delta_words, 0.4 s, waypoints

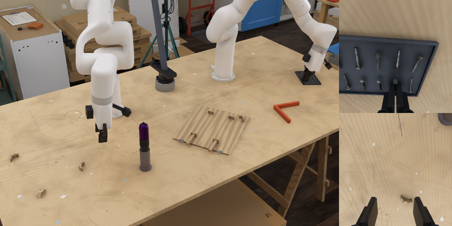R -256 851 1197, -12 99 7, 33 11 -94, 54. L 711 952 1839, -26 97 -3, 10 0 -100, 2. Camera 983, 0 54 84, 100 0 0

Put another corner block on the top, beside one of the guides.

R left 73 down 72 near 50 tipnear 5 cw 21 tipright 6 L down 1 tipaway 0 close 2
